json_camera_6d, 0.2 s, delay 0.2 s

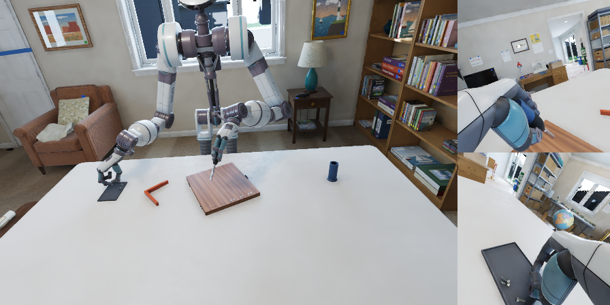R -618 169 1328, 0 93 38, -87 19 -46, 0, tips 24 49 133, 28 65 135, 9 55 84. L -50 18 1164, -27 95 13, 9 -11 99, 21, tips 22 -37 153, 33 -80 154, 9 -75 154. Base. Camera 760, -9 -87 -49
{"right": {"position": [-0.618, 0.169, 1.328], "rotation": [0.493, 0.328, -0.806, -0.870, 0.186, -0.457], "gripper": 0.000, "thumb": [0.024, 0.049, 0.133], "index": [0.028, 0.065, 0.135], "middle": [0.009, 0.055, 0.084]}, "left": {"position": [-0.050, 0.018, 1.164], "rotation": [-0.959, -0.276, 0.061, 0.095, -0.112, 0.989], "gripper": 0.021, "thumb": [0.022, -0.037, 0.153], "index": [0.033, -0.080, 0.154], "middle": [0.009, -0.075, 0.154]}, "base": [0.000, 0.000, 0.000]}

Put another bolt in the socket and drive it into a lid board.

{"right": {"position": [-0.583, 0.160, 1.309], "rotation": [0.570, 0.229, -0.789, -0.819, 0.235, -0.524], "gripper": 0.000, "thumb": [0.024, 0.051, 0.132], "index": [0.028, 0.063, 0.134], "middle": [0.009, 0.055, 0.084]}, "left": {"position": [-0.050, 0.018, 1.163], "rotation": [-0.959, -0.277, 0.061, 0.095, -0.112, 0.989], "gripper": 0.005, "thumb": [0.027, -0.067, 0.142], "index": [0.031, -0.057, 0.146], "middle": [0.009, -0.070, 0.152]}, "base": [0.000, 0.000, 0.000]}
